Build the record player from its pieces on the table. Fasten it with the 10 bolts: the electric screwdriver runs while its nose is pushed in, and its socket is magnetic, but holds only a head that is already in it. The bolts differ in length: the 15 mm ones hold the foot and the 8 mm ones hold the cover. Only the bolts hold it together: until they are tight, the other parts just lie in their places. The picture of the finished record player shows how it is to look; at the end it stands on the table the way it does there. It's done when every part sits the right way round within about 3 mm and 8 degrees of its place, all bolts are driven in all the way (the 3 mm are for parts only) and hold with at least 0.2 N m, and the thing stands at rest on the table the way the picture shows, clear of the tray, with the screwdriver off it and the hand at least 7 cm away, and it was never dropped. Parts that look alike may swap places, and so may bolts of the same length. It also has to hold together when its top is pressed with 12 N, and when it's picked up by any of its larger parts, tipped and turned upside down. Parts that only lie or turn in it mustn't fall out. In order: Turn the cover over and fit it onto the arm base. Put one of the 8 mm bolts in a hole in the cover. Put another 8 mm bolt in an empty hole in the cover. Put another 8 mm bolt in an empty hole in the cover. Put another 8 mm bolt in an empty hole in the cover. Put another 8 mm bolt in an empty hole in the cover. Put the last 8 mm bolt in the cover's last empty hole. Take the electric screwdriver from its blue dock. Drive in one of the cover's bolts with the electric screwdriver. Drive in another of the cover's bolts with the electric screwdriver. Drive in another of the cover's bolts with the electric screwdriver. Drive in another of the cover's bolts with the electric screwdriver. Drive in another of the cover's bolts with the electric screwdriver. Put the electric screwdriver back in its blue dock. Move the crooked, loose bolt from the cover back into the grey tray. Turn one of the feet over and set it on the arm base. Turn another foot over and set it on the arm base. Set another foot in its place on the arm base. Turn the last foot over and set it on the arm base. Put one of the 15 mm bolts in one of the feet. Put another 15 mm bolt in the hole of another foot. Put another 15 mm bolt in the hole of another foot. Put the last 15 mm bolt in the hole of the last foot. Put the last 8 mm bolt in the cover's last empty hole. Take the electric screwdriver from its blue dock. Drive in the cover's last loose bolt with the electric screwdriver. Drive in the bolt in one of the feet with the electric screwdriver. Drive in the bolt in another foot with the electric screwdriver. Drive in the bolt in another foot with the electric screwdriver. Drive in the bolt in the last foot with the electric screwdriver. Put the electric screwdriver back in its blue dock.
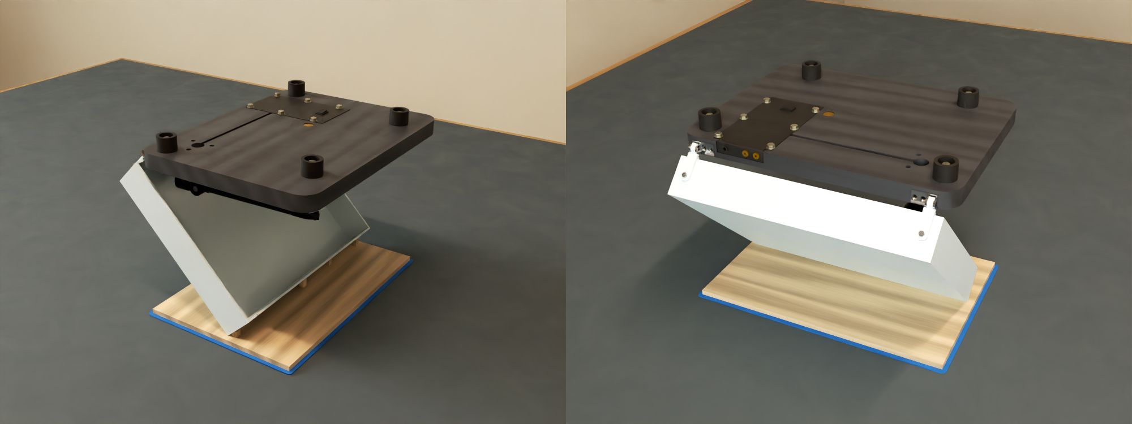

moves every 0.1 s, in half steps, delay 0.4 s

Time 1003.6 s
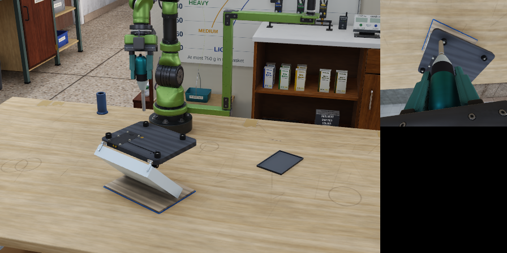C523 R456629641498596473599498488039e477579732

R456496601508544497500
R458498597506544498500
R458500597506544498500
R456502599506544498500
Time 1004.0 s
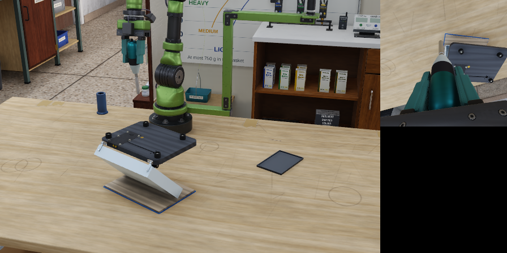C523 R448622660495598479591496458039e484580742

R454504601506542500500
R456506603506542500500
R456508603506544500500
R454508601504544502500
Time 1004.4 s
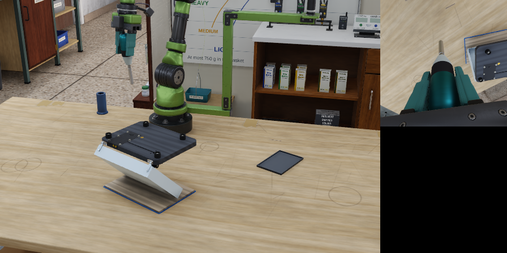C523 R439622681490598485572497431039e491583750

R454510601504542502500
R456510599504542502500
R456514599504542504500
R454518599504542506500
